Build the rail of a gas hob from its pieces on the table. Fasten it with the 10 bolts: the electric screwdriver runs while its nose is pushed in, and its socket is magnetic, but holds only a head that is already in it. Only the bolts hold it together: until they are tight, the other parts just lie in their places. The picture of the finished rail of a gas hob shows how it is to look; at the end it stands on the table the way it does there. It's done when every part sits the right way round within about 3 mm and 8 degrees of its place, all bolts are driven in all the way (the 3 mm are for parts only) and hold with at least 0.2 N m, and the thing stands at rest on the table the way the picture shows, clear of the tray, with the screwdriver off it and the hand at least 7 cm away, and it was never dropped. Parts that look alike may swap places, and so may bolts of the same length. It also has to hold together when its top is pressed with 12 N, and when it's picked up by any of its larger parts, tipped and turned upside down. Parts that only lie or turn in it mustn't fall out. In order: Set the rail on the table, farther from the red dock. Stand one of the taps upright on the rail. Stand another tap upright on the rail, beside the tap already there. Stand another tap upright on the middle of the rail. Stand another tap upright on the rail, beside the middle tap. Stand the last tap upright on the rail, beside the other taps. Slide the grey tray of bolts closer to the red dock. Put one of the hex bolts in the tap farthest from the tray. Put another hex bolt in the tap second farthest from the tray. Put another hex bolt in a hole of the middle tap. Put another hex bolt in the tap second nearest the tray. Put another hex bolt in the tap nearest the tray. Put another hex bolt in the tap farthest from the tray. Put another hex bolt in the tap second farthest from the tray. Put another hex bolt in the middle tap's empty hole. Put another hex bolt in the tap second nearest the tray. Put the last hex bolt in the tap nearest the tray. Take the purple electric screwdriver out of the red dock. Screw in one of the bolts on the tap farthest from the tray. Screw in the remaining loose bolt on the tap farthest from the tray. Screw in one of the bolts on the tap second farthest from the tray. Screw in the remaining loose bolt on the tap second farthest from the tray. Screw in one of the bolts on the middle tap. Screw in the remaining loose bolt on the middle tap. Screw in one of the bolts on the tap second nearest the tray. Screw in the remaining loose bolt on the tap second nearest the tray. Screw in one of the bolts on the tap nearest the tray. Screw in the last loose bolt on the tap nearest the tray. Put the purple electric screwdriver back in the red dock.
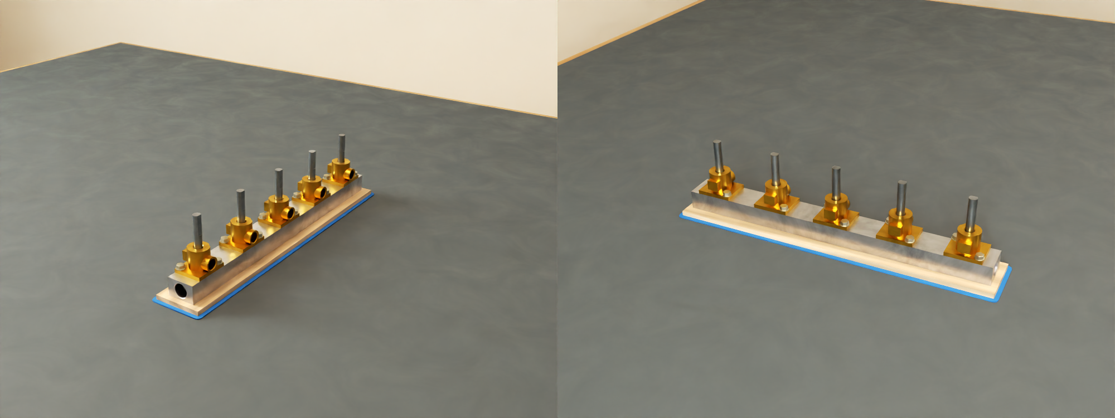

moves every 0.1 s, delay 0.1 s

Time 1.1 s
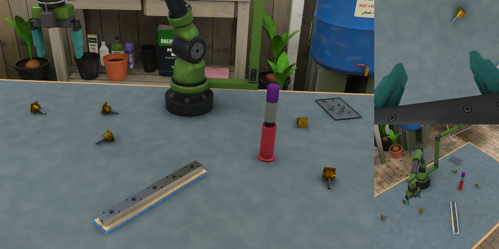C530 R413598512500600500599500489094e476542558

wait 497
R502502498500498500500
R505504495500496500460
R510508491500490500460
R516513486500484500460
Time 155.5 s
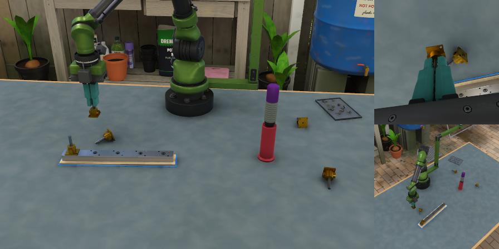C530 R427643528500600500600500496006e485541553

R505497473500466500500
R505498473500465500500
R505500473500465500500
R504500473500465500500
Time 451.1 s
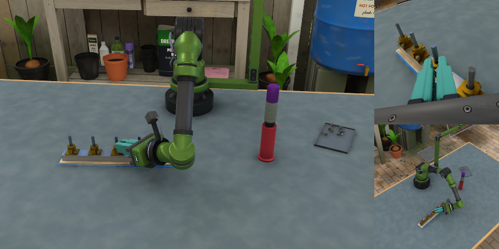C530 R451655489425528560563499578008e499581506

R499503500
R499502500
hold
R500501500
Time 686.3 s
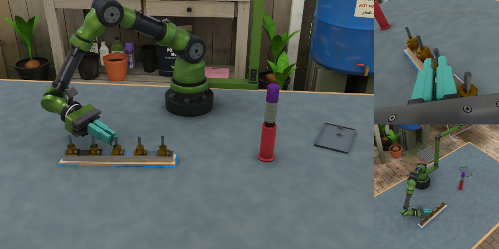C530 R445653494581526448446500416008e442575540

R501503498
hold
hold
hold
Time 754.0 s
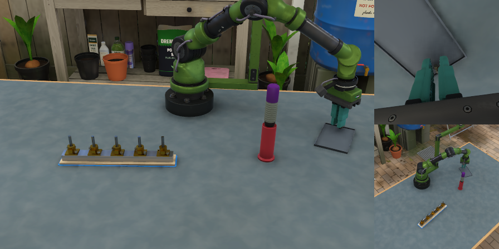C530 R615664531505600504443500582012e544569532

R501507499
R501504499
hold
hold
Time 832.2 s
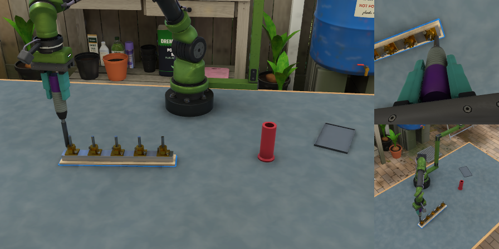C530 R413621496501600500402501519032e471549545

R501504499
R501505499
R500506499
R500507499
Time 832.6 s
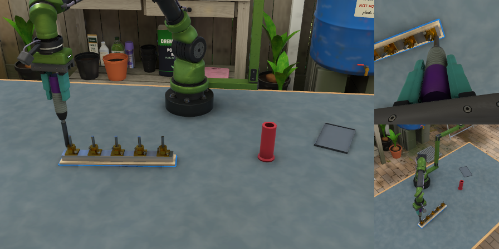C530 R413622495500600500402500519032e471549545

R500505500
hold
R500504500
R500504499
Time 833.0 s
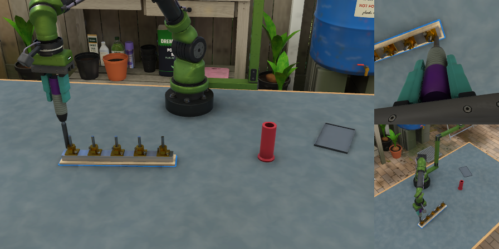C530 R413622495501600500402501519032e470549545

hold
hold
R500505500
hold
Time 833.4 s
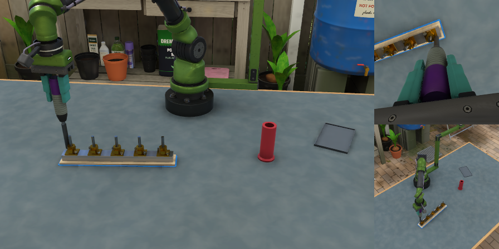C530 R413623495501600500402501519032e470549545

hold
R500504500
hold
R501505501
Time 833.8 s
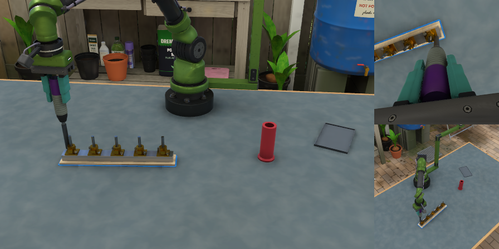C530 R413623495501600500402501519032e470549545

hold
hold
hold
R500505500
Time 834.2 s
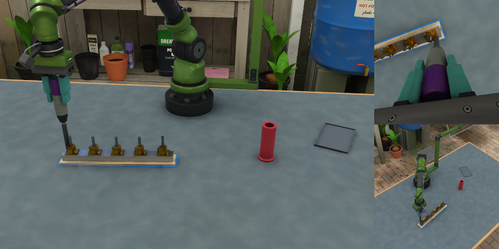C530 R413623495500600500402500519032e470549545

hold
hold
hold
R500505500
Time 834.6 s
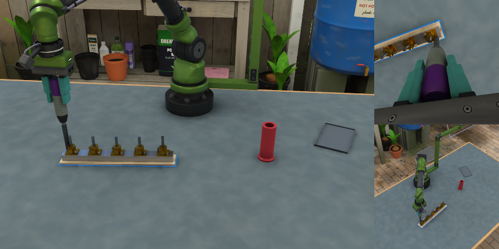C530 R413623495501600500402501519032e470549545

hold
R500505500
hold
hold
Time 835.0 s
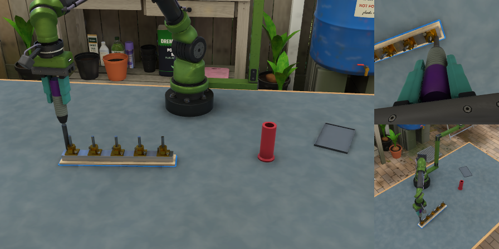C530 R413624495501600500402501519032e470549545

hold
hold
R499504500
hold
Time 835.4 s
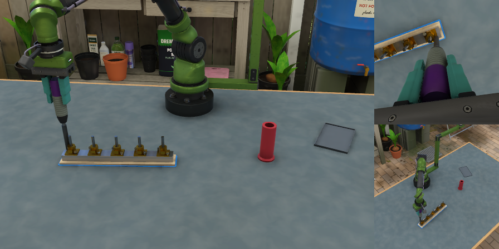C530 R413624495501600500402501519032e470549545

hold
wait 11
R500502500
R501500500
R500495500
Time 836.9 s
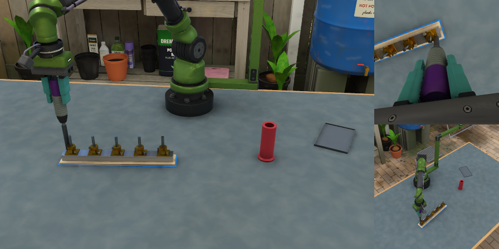C530 R413623495501600500402501519032e470549545

R498491499
R497487495
R498487491
R504491486
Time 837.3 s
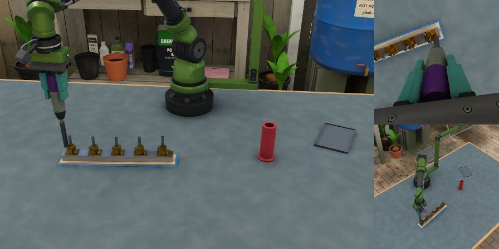C530 R412620494501600500402501519032e470549544

R510495483
R517498487
R517500497
R514502503
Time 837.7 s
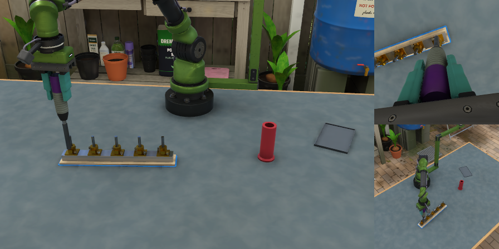C530 R417618488500600500402500519032e471550542

R508504505
hold
hold
hold
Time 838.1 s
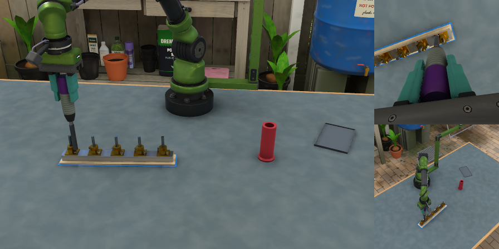C530 R420620490500600500402501519032e474548544

hold
R500500500
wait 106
Re498499503
R499501500
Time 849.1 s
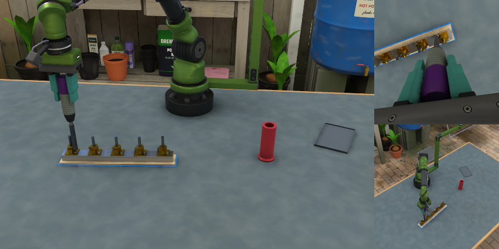C530 R420620490500600500402500519032e474548544

R499502500
R499502500
R499502500
R499502500
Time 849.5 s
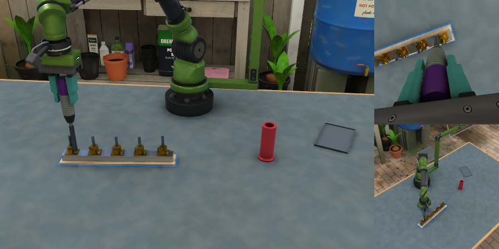C530 R420621490501600500402501519032e473548544

R500501500
R500502500
R501503501
R501505500
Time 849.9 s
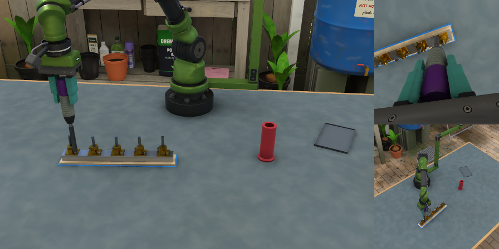C530 R419621490501600500402501519032e473548544

R501506500
R500507500
R500506500
R500505500
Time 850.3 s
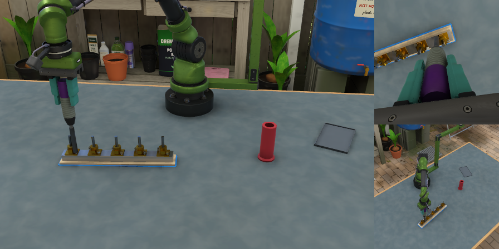C530 R420622490500600500402500519032e473549544

R500505500
R500505500
hold
hold
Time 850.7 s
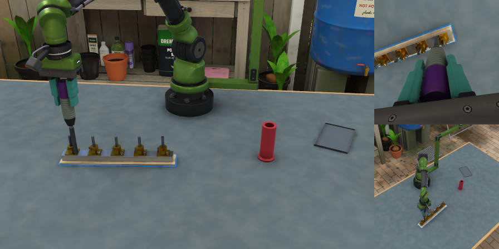C530 R420623490501600500402501519032e472549544

R500505500
hold
R500505500
hold
